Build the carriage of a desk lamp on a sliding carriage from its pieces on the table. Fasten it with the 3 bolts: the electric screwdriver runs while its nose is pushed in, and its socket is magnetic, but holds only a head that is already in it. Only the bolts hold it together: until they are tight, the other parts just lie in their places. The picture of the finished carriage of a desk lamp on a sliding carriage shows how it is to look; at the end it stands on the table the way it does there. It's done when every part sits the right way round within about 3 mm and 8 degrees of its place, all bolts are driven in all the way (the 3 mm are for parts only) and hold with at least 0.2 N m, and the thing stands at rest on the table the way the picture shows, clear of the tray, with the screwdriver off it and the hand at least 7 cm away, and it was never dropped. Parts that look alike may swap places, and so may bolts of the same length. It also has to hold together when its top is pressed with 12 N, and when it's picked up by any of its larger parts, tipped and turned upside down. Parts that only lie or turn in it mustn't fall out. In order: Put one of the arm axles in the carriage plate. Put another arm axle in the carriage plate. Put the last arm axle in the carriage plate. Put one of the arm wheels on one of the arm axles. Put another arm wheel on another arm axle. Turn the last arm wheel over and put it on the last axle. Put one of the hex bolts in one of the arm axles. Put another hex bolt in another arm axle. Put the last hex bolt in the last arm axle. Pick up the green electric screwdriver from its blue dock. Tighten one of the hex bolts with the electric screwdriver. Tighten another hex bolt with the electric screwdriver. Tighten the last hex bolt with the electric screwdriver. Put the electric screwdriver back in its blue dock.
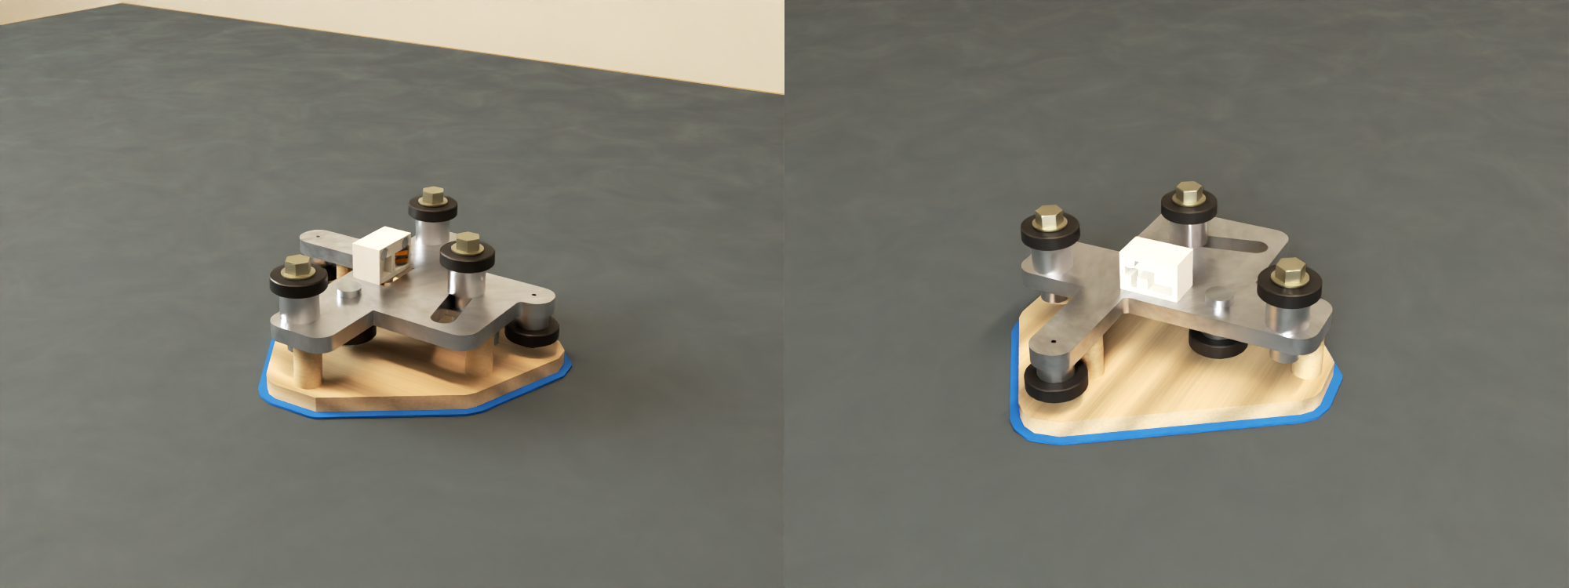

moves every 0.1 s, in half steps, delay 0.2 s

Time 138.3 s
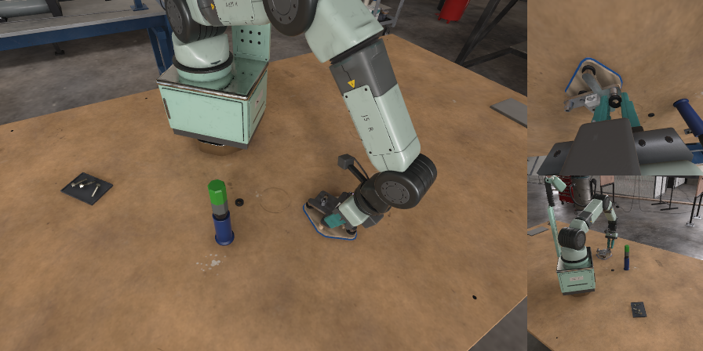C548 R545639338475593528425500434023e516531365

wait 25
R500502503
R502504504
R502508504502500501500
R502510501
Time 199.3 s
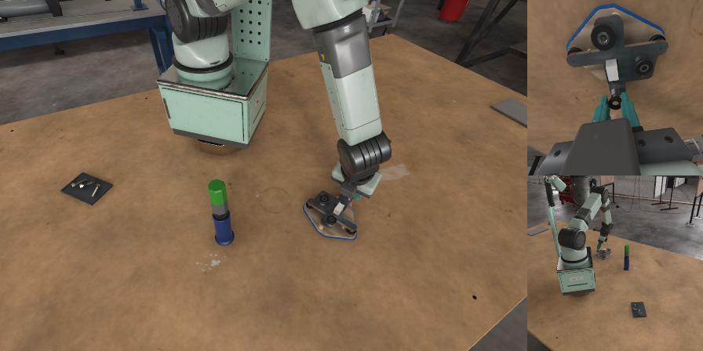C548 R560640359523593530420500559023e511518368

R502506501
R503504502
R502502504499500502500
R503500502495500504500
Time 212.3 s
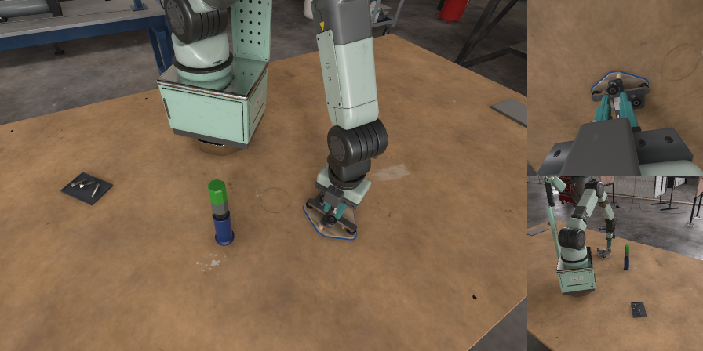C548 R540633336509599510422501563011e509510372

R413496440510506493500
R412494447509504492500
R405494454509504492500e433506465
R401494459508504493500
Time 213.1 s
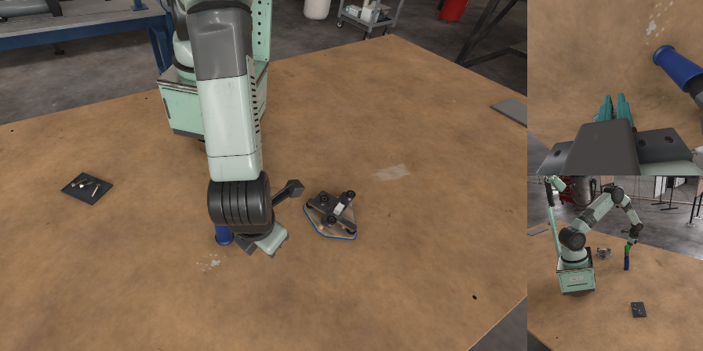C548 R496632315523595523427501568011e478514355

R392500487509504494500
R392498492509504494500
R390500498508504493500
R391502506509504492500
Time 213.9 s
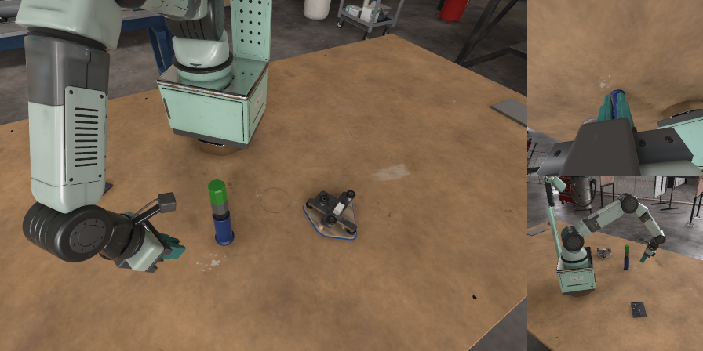C548 R450632316534588533431500572011e447521351

R397508531509504492500
R402506541509504492500
R406506549508504493500
R408508556508504493500
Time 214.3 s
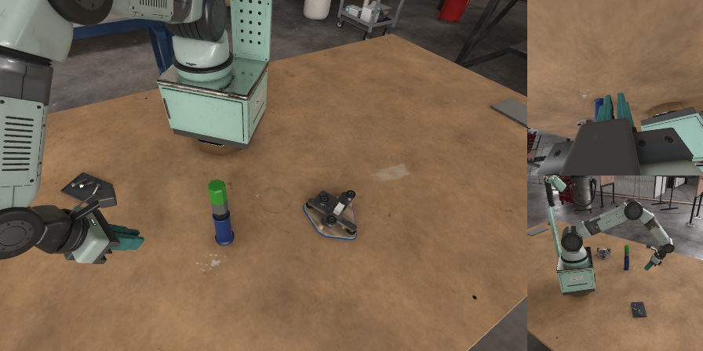C548 R431633322540584537432500574011e433526352

R407510561507504490500
R411510563507504490500
R417510565509504492500
R423514570509504492500
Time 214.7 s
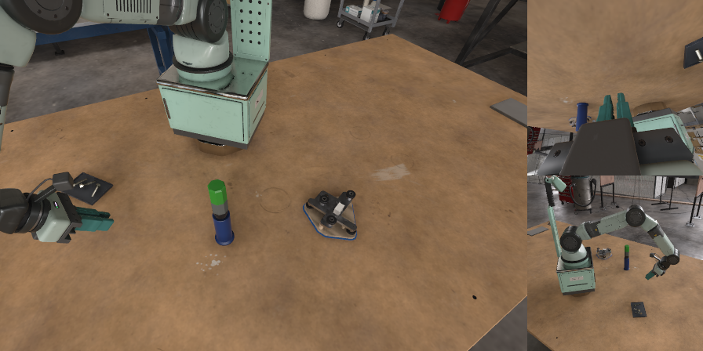C548 R411635335546579540435500576011e419530357

R423516577509504492500
R433514577509504492500
R439514582508504489500
R443520587508504489500
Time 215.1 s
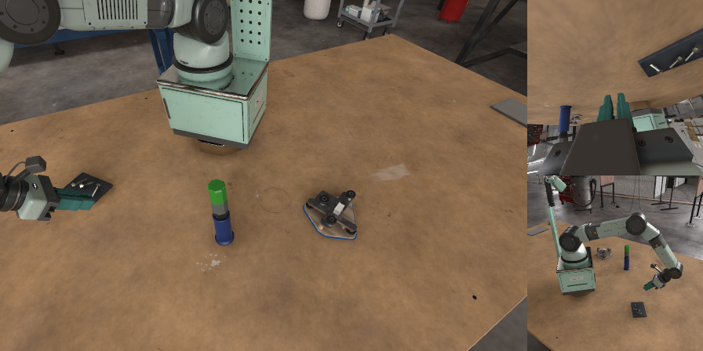C548 R394638354554572543437500578011e407536363

R451522586507504490500
R461524579509504492500
R470522567508504493500
R479516544504502495500
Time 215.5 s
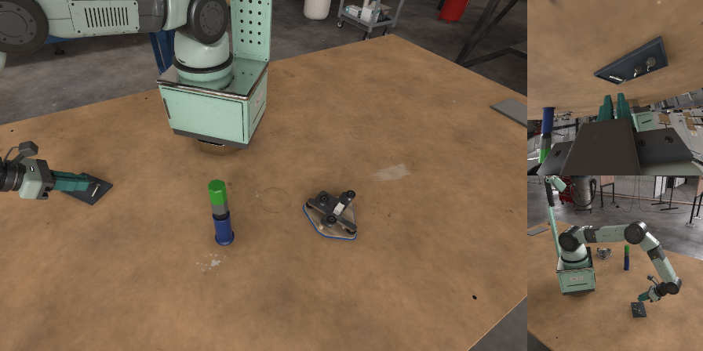C548 R385642370560566545440500580011e396542370

R488508523
R494504511501500498500
hold
hold
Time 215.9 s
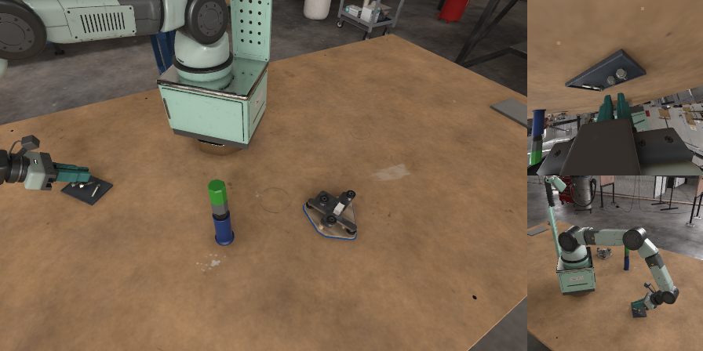C548 R382645376562564546441500580011e393545373

hold
hold
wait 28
R500506500
R498514499
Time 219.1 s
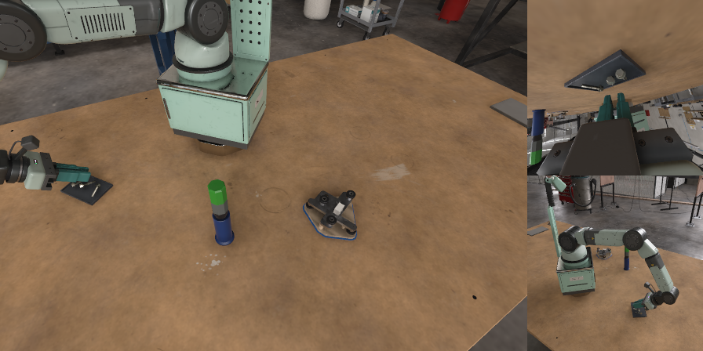C548 R382645376562564546441500580011e393546373

R500520500
R502524501
R502522501
R500514500
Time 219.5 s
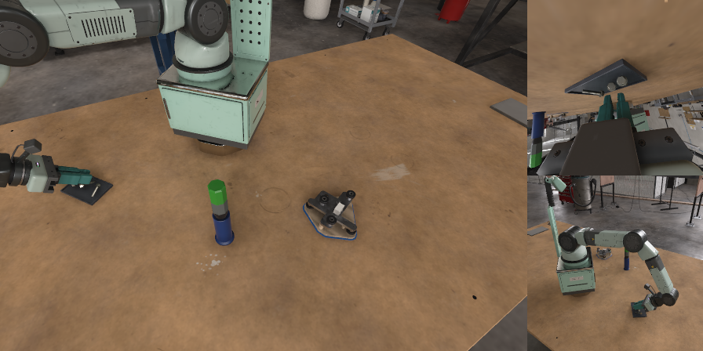C548 R382649376562563546441500580011e392549372

hold
R497502500
R497500500500500500489
R500500500
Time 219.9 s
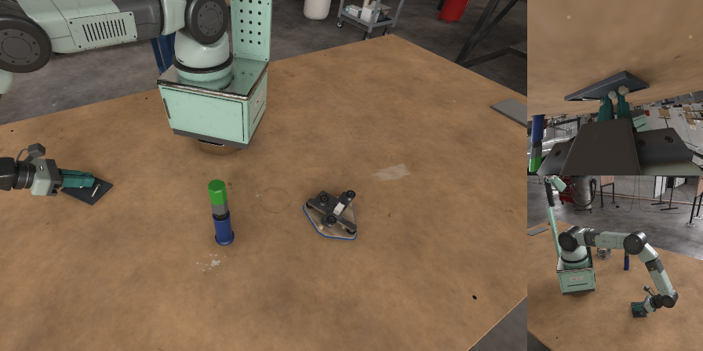C548 R381651376562564546441500580011e392551372

hold
hold
hold
hold
hold
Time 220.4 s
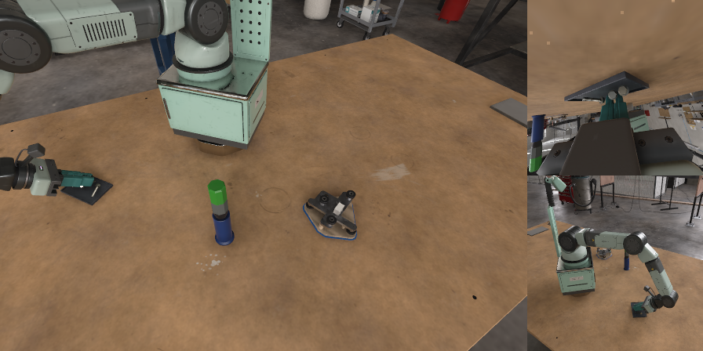C548 R382651376562563546441500580005e392551372

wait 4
R500498500
R501496496
R506496489
R510500487
R510502490
R508504493500500500515
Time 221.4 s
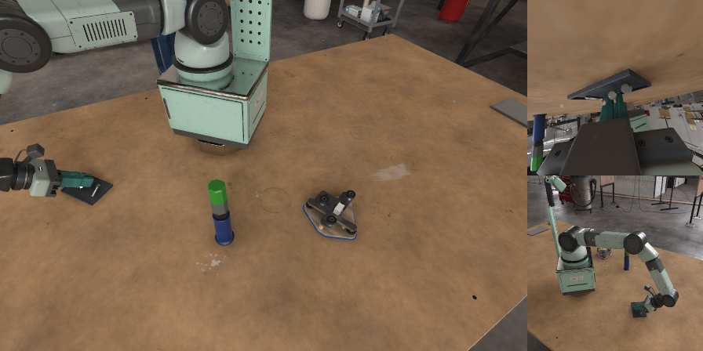C548 R382650374562564546441500580005e393550372

hold
hold
hold
hold
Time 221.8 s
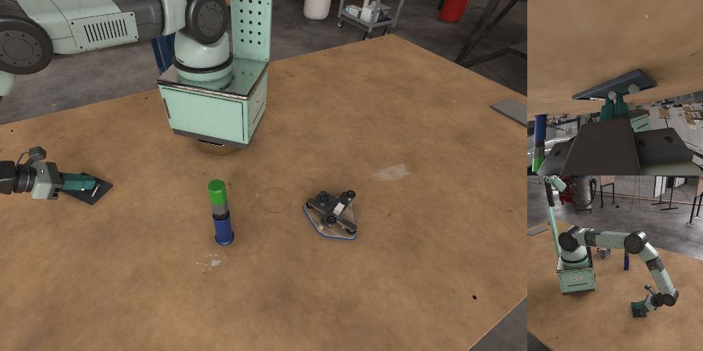C548 R383651373562563546440500580020e393551371

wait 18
R498500499
R497500498
R494500495
R492500494
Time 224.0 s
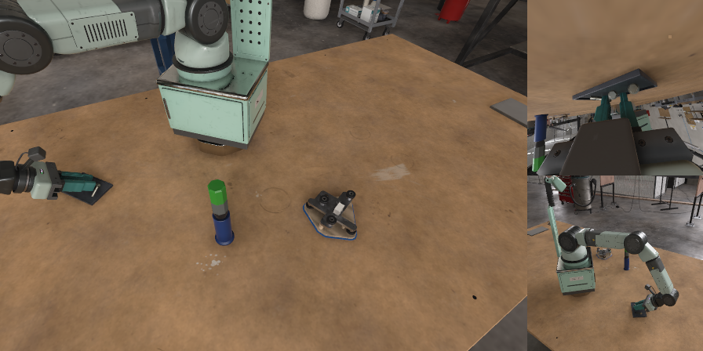C548 R383651373562564546441500580020e393551371

R490500493
R489500492
R489500492
R494500495501500498500
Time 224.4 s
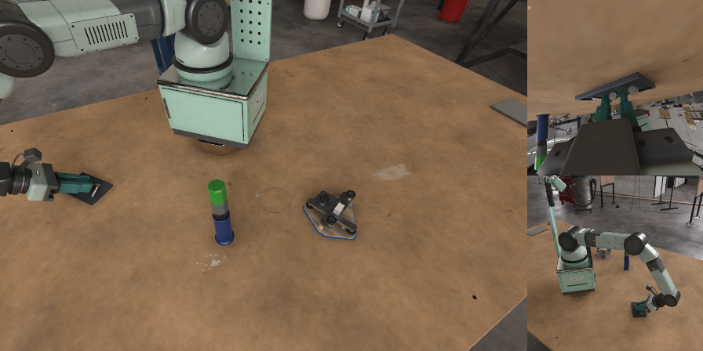C548 R381650372562564546441500580020e393553371

R497500498
R498500499
hold
R500500500500500500480
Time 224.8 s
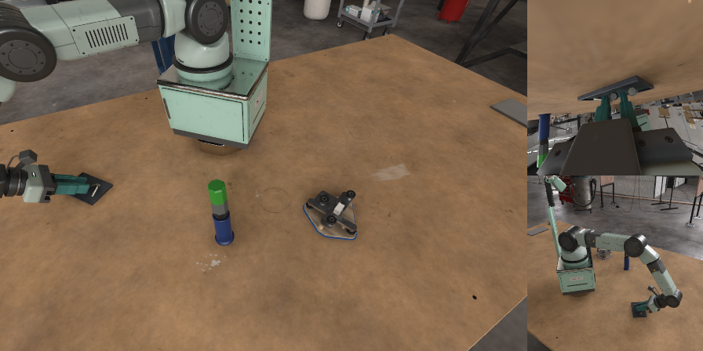C548 R380650371562563546441500580020e392555372

hold
hold
hold
hold
